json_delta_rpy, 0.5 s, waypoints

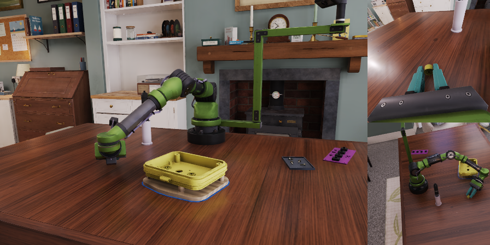R 392 -222 25, -72 -51 -47, -58 82 0, 25. Camera 1210 401 343, -90 -38 -20, -38 92 -2

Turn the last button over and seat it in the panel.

{"arm": {"position": {"x": 10.1, "y": 36.1, "z": 61.2}, "rotation": {"roll": 11.4, "pitch": -3.7, "yaw": 2.3}, "grip": 0.21}}
